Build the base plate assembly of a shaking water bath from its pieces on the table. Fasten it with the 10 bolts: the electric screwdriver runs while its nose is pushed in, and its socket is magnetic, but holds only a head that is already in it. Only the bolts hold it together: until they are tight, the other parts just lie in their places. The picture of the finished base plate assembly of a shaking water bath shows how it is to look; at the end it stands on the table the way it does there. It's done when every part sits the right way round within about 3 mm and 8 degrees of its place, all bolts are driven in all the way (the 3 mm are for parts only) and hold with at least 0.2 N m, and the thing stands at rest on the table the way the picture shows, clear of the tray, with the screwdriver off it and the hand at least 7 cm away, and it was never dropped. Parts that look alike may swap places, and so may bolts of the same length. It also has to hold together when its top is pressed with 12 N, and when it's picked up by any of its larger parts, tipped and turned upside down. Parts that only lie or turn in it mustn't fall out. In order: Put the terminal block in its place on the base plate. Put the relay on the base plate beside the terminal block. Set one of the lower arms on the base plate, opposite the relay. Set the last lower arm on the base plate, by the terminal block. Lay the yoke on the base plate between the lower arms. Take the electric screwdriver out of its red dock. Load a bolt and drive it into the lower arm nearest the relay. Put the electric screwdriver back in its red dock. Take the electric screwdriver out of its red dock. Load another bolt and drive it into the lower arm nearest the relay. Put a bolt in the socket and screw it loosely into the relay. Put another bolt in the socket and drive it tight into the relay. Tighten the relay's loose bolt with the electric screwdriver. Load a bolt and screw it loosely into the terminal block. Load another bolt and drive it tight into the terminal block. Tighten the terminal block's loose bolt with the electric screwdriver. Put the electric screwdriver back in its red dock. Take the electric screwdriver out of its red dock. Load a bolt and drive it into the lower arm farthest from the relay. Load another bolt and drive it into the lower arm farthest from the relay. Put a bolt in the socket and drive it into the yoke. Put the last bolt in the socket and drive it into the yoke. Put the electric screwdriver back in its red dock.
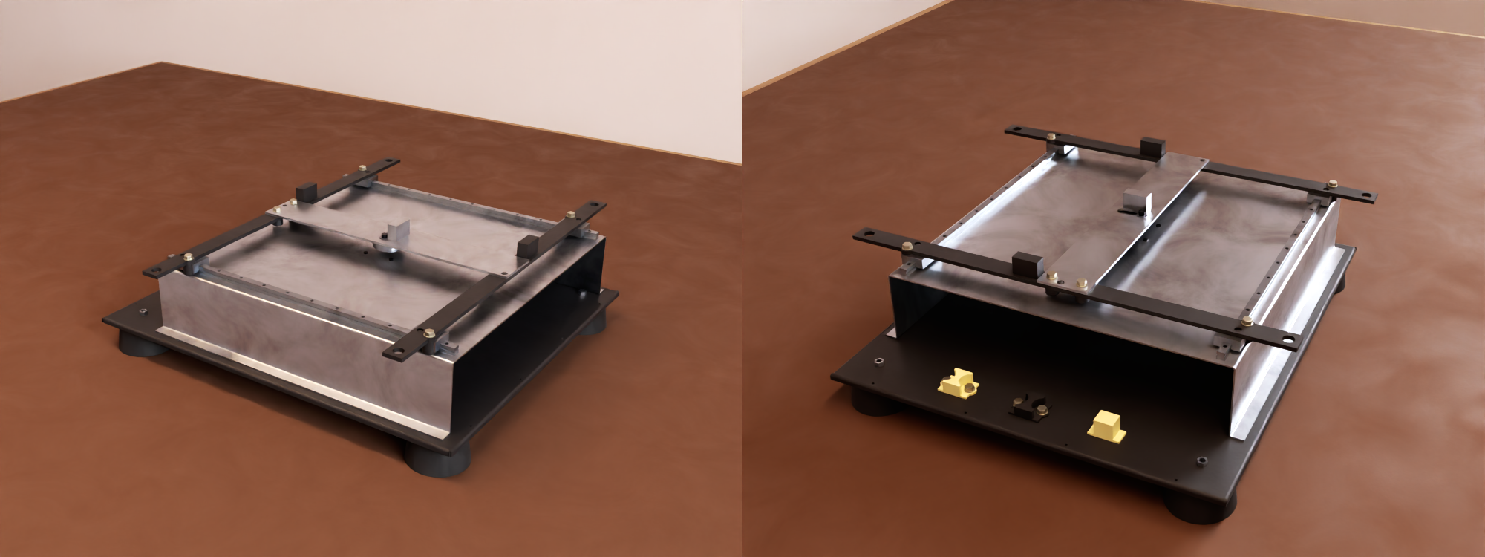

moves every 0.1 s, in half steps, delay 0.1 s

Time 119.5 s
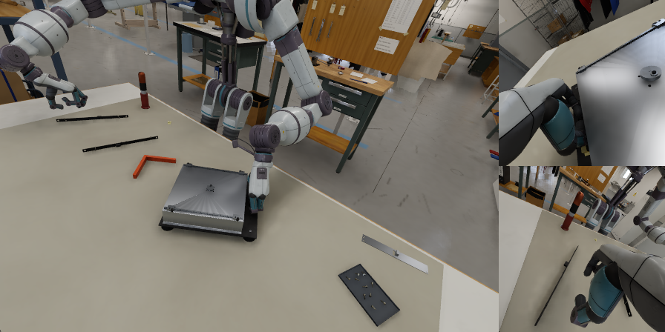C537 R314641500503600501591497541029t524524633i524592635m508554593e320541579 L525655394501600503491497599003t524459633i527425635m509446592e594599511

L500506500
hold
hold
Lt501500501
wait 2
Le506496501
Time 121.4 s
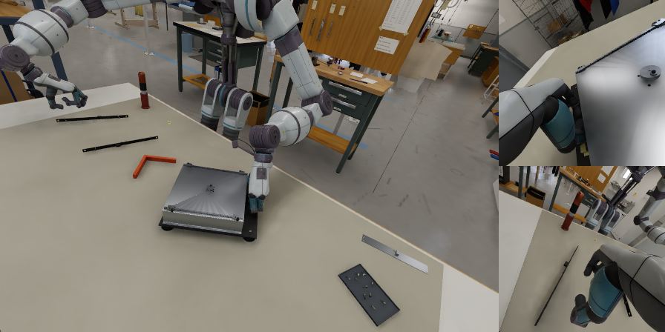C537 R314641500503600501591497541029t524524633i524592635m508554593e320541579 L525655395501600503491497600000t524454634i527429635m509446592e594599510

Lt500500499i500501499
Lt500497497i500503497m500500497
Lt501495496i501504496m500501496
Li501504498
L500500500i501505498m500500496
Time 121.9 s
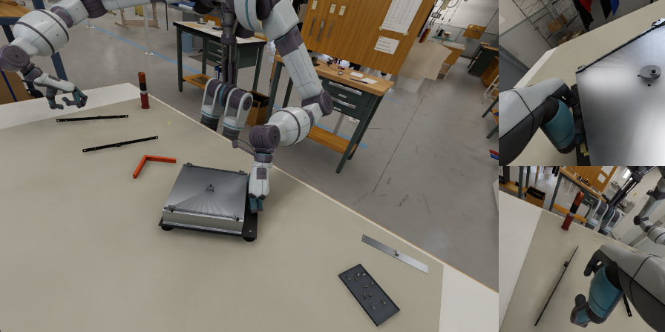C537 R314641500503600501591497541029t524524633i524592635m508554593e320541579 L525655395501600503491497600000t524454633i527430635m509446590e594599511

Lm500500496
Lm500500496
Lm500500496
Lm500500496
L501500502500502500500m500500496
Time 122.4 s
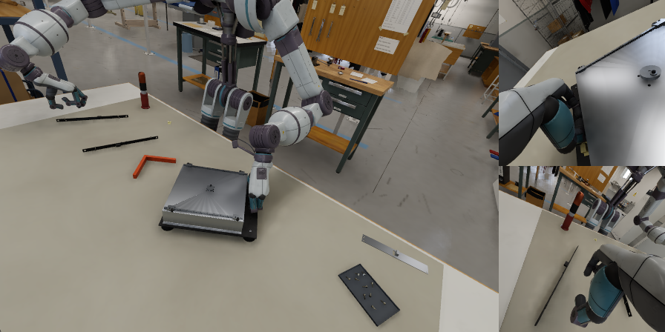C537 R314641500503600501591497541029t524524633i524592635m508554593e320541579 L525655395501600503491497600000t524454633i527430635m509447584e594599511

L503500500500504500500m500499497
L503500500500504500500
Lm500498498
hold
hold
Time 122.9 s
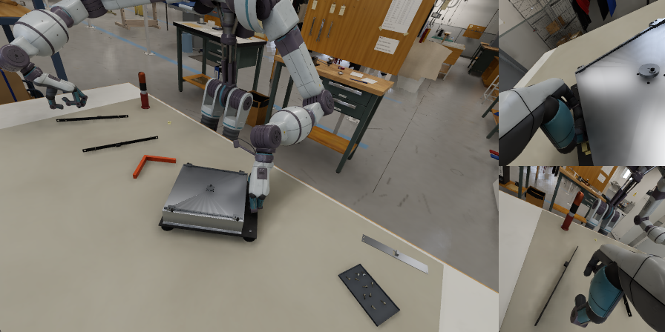C537 R314641500503600501591497541029t524524633i524592635m508554593e320541579 L525655395501600503493497600000t524454633i527430635m509445579e595598511

hold
Lt501495498
Lt500498499i500502499
Lt500501500i500499500
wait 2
Lt500503500i500497500m500501503
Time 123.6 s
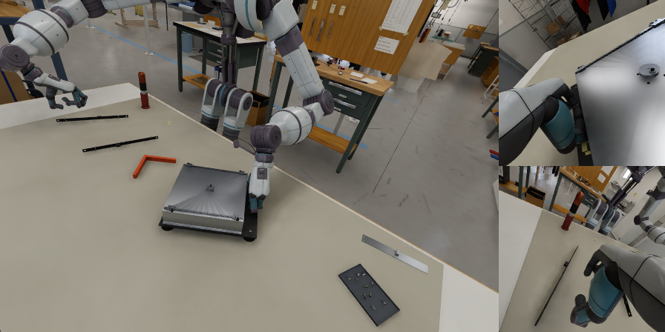C537 R314641500503600501591497541029t524524633i524592635m508554593e320541579 L525655395501600503493497600000t524455633i527429635m509444578e595598511

Lt500504500i499496500m500500507
Lm500500507
Lm500500508
Lm500500507
Lm500501506
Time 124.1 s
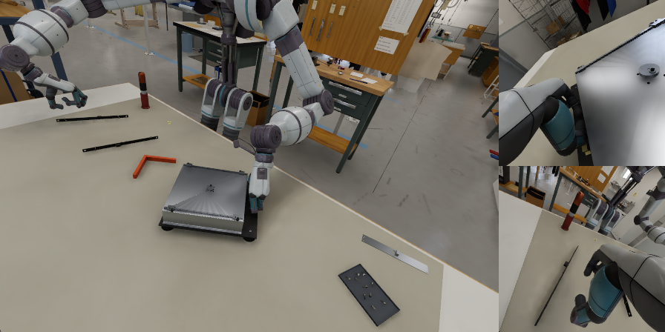C537 R314641500503600501591497541029t524524633i524592635m508554593e320541579 L525655395501600503493497600003t524459633i527425635m509445586e595598511

Lm500500503
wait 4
Lt501500500
hold
hold
L500490500
L503476500t500500501
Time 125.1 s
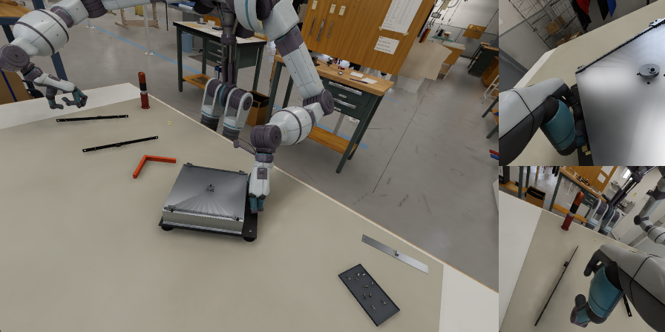C537 R314641500503600501591497541029t524524633i524592635m508554593e320541579 L525655395501600503493497600003t525459633i526425635m509445592e595598510

L511462504m500500501
L520454509
L522460511t499500500
L518472509
L511486504t500500499
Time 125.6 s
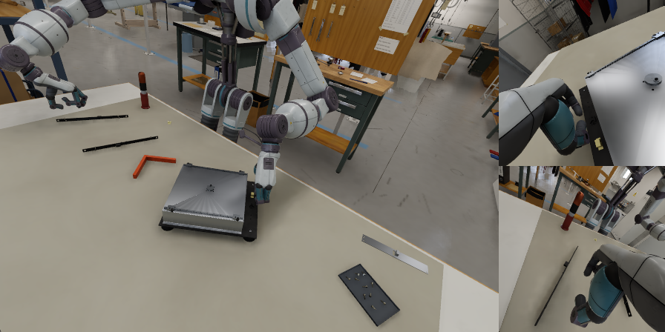C537 R314641500503600501591497541029t524524633i524592635m508554593e320541579 L529645397500600503493497600003t524459634i526425635m509445593e599594512

L504496502
hold
hold
hold
hold
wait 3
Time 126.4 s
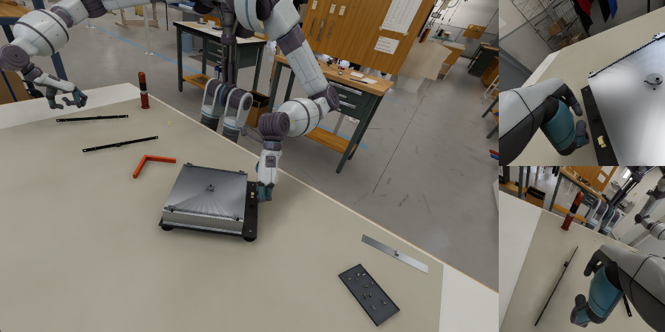C537 R314641500503600501591497541029t524524633i524592635m508554593e320541579 L530644397501600503493497600003t524459633i526425635m509445593e601593512

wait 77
Le512486490
Le531466478
Le539452469
Le539448466
Le537446463
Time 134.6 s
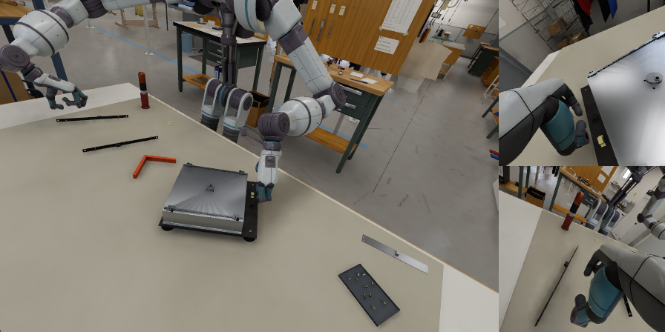C537 R315641500503600502591497541029t524524633i524592635m508554593e319541579 L530644397501600503493497600003t524459633i526425635m509445593e606587508

Le535446464
Le529450466
hold
hold
hold
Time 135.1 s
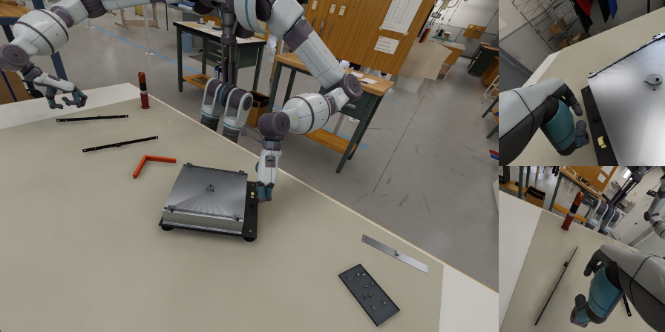C537 R314640500503600501591497541029t524524633i524592635m508554593e319541579 L530643397501600503493497600003t524459633i526425635m509445593e614575500

hold
hold
hold
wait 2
L500492500
L502478499
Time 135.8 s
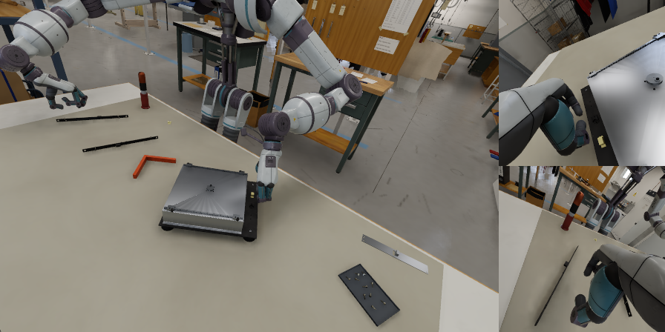C537 R314641500503600501591497541029t524524633i524592635m508554593e319541579 L530644397501600503493497600003t524459633i526425635m509445593e613575500

L494462499500502500500e511480488
L486446501500506500500
L464440500500514500500
L436444503501524502500
L417450505501532502500e499466434
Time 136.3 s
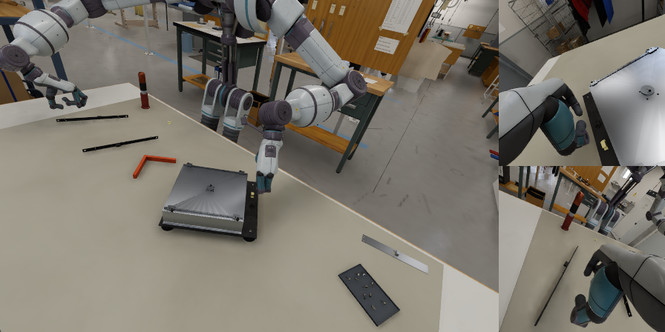C537 R315641500503600501591497541029t524524633i524592635m508554593e319541579 L527632397501600503498497600003t524459633i526425635m509445593e616570496

L410452506501536502500
L410454506501536502500
L412456509500536503500
L414464515500536503500
L418470520501538502500
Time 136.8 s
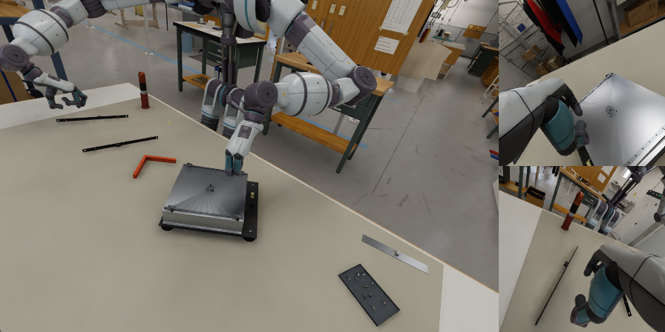C537 R314641500503600501591497541029t524524633i524592635m508554593e319541579 L503619399501600502530497595003t524459633i526425635m509445593e613561478

L424474523503538503500
L424478527501536504500
L428482535501536504500
L433482541501536504500
L437486546501536504500
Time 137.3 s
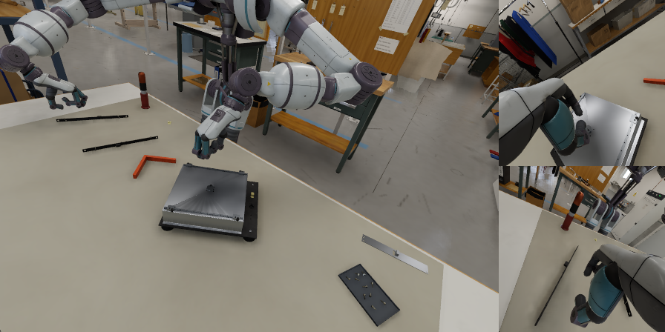C537 R314641500503600502591497541029t524524633i524592635m508554593e319541579 L482613407501600502561498579003t524459633i526425635m509445593e608555463

L438490547501536502500
L440492550501536502500
L442496552503536503500
L443500554501536504500
L443500554501538504500
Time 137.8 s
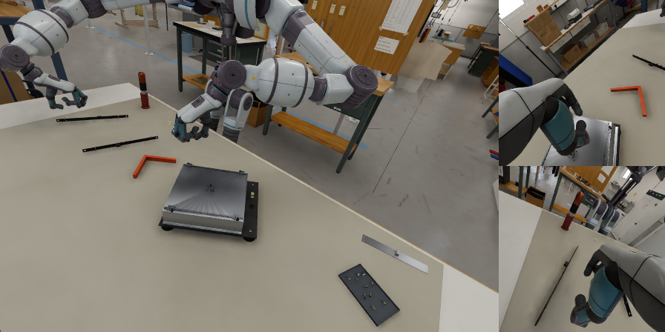C537 R314641500503600501591497541029t524524633i524592635m508554593e319541579 L466610420501600502584498555003t524459633i526425635m509445593e601558455

L446500554501538502500
L447502555501536502500
L445506557503536503500
L444504555503536503500
L444502555501536502500
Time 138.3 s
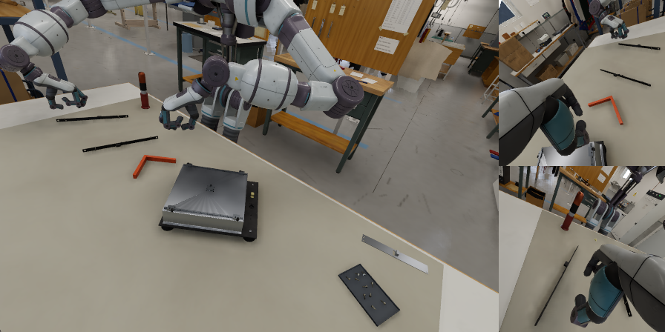C537 R314641500503600501591497541029t524524633i524592635m508554593e319541579 L451610435500600502597499523003t524459633i526425635m509445593e590567450

L447502558501536502500
L451502560501536502500
L451504560501536502500
L451506560501536502500
L450506563501534502500
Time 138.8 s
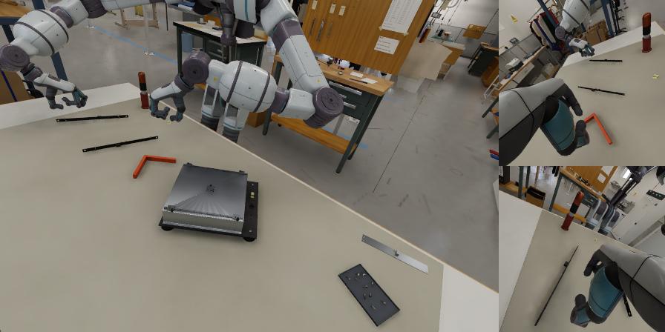C537 R314641500503600501591497541029t524524633i524592635m508554593e319541579 L437611451500600502599500488003t524459633i526425635m509445593e574577446

L452508564501534502500
L456512566501536502500
L457516568501536502500
L457518571501536502500e431534507
L459518574501536502500
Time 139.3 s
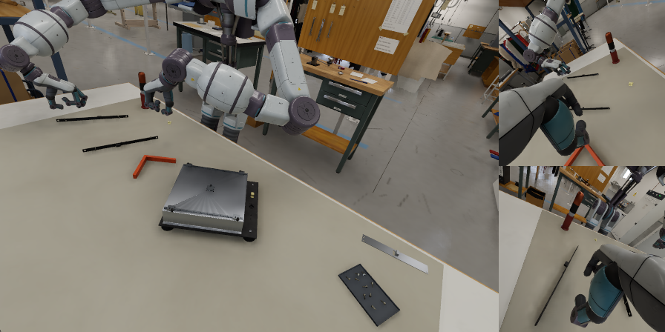C537 R314641500503600501591497541029t524524633i524592635m508554593e319541579 L425614469499600502590502456003t524459633i526425635m509445593e556587444

L462520577501536502500
L467528583501534502500
L469532586501534502500
L475534590498534501500
L479538592498534501500
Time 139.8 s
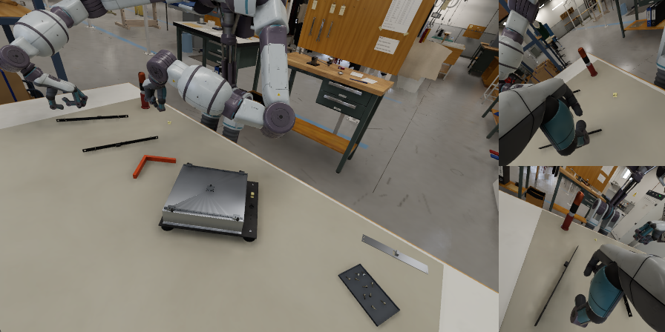C537 R314641500503600501591497541029t524524633i524592635m508554593e320541579 L415621491499600503570503428003t524459633i526425635m509445593e537596447

L483542591501532502500
L489544591503530500500
L490546593501530502500
L488544594501530502500
L491546582501526502500
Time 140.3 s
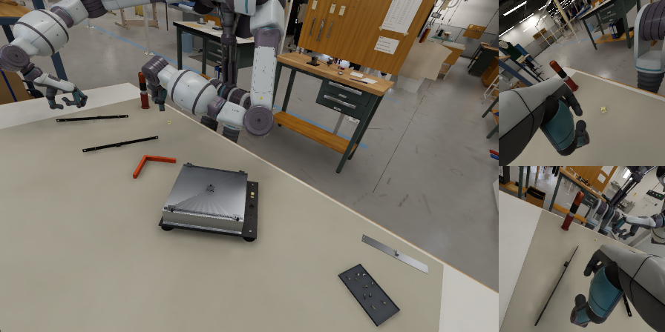C537 R314641500503600501591497541029t524524633i524592635m508554593e320541579 L411633517499600503545503411003t524459633i526425635m509445593e522603454

L492550560500520500500
L495550535500512500500
L497540513
L500526500
hold
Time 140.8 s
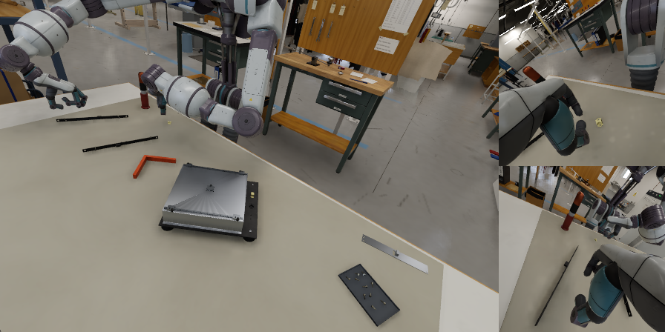C537 R314641500503600501591497541029t524524633i524592635m508554593e320541579 L409646531499600503530503405003t524459633i526425635m509445593e515608461

hold
hold
hold
hold
hold
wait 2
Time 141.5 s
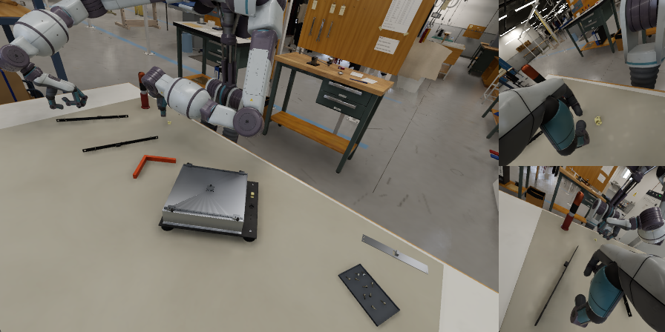C537 R314641500503600501591497541029t524524633i524592635m508554593e320541579 L409647531499600503530503405003t524459633i526425635m509445593e515608461

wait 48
L504508502
L509518508500504500500
L517532515500506500500e511510514
L521544519500508500500
L518546519500508500500
L509536511
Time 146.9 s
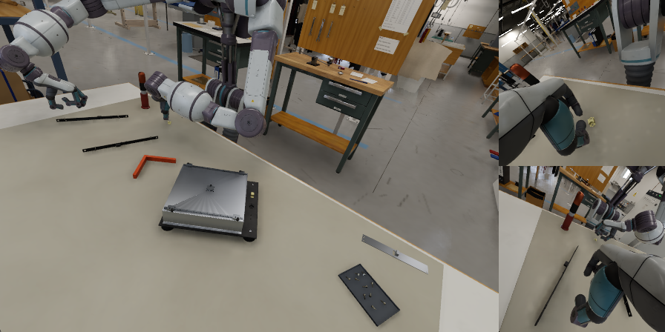C537 R315641500503600502591497541029t524524633i524592635m508554593e320541579 L412654533499600503526504404003t524459633i526425635m509445593e518610463

L505528506500502500500
L503522503
L500512500
L500506500
L500506500
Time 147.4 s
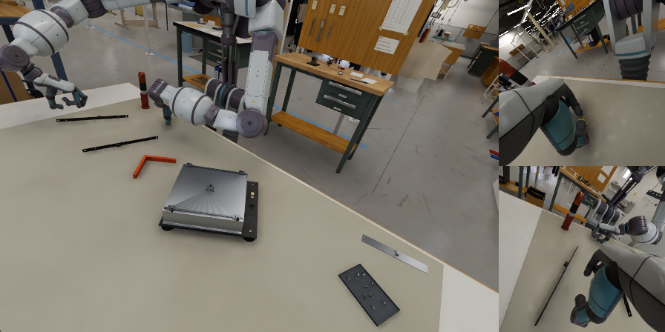C537 R314641500503600501591497541029t524524633i524592635m508554593e319541579 L413661535499600503524503403003t524459633i526425635m509445593e519611465

L500506500
L500504500
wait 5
L500502500
L500504500
Li500499500
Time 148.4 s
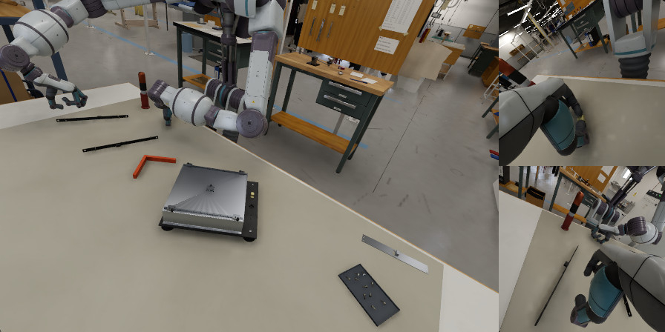C537 R314641500503600501591497541029t524524633i524592635m508554593e319541579 L413662535499600503524503403003t524459633i527425635m509445593e519611465

hold
Lt500500501i500499501
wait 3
L500502500
L500500500
hold
hold
Li499500500
Lt499501500
hold
Lt500497500i501503500
Lt500495500i500505500
Li501505500
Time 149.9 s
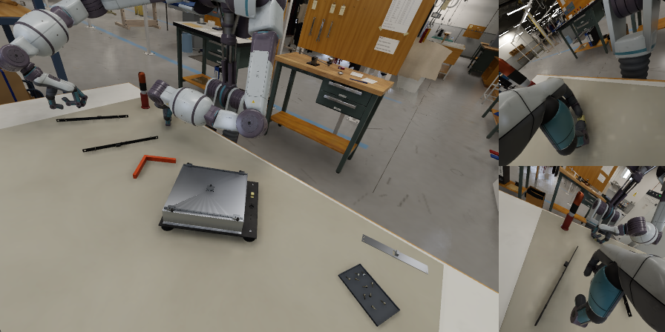C537 R314641500503600501591497541029t524524633i524592635m508554593e319541579 L413662535499600503524503403002t524458633i527426636m509445593e519611465

Lt500501500i500505500
Lt501499499i501501499
Lt501497498i501503498m500500497
Lt501494497i501504497m500501496
hold
L502500499m500500496
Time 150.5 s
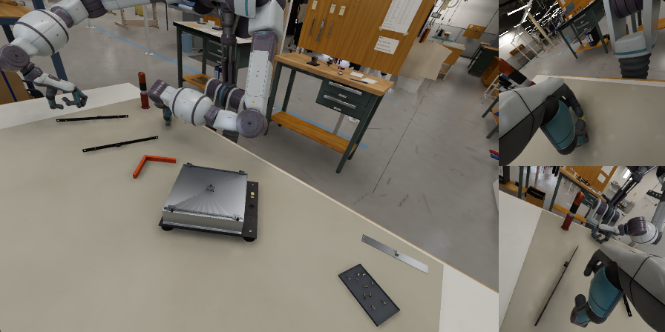C537 R314641500503600501591497541029t524524633i524592635m508554593e319541579 L413662535499600503524503403000t524457633i527428635m509445590e519611465

Lt501495498i501504498m500500496
Lm500500496
Lm500500496
Lm500500496
Lm500500496
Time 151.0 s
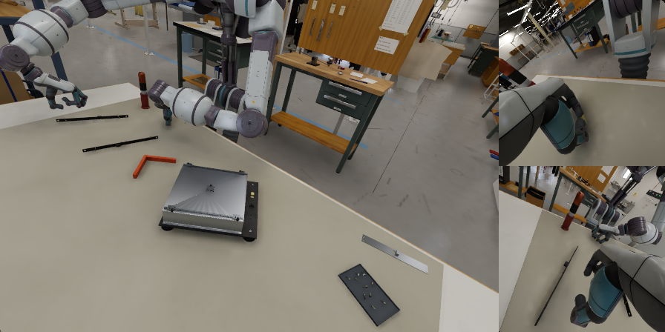C537 R314641500503600501591497541029t524524633i524592635m508554593e319541579 L414662535499600503524503403000t524455633i528430634m509446585e519611465

Lm500500496
Lm500499497
hold
Lm500499499
hold
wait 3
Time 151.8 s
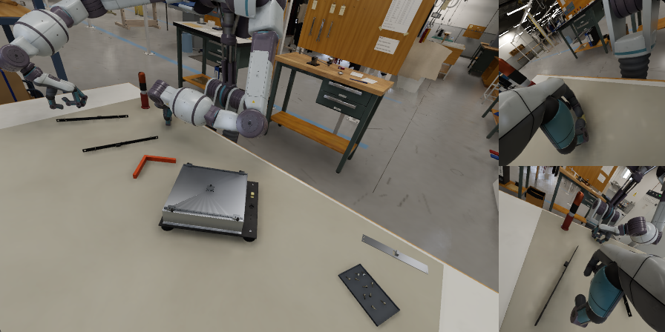C537 R314641500503600501591497541029t524524633i524592635m508554593e319541579 L413662535499600503524503403000t524455633i528430634m509445579e519611465

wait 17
L500494500
L500482500
L500466497
L500446490500496500500
L501438473500490500500
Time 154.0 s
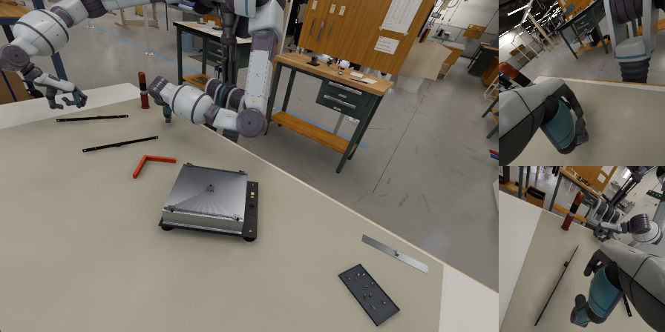C537 R314641500503600501591497541029t524524633i524592635m508554593e319541579 L414656534499600503524503403000t524455633i528430634m509445579e519610464

L506442444500482500500
L509448418502476499500
L510452407502472499500
L510454407500470500500
L510454407500470500500
